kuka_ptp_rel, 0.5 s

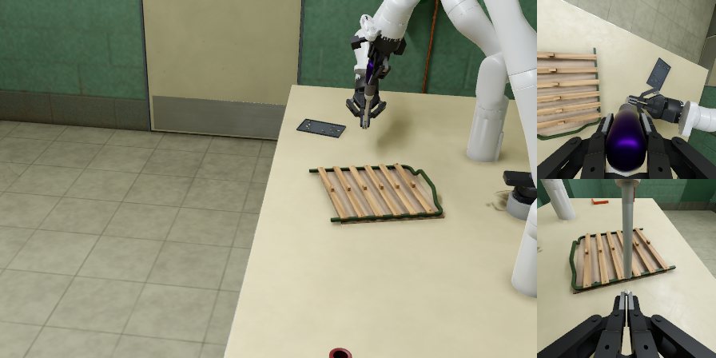R joints -44 50 -23 110 -39 58 146, 438 -273 115, 0 84 -55, 100 0 0, 2. L joints 43 30 -15 72 7 56 -73, 438 -171 302, 20 -32 -93, 22 -91 36, 36. Camera 543 1535 884, 9 -87 -48, -99 -12 3

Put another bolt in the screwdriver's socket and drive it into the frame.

R: PTP_REL {A1 3.65, A2 -6.35, A3 4.25, A4 -3.89, A5 5.47, A6 0.29, A7 -8.53}
R: GRIP(0.0)
L: GRIP(0.0)
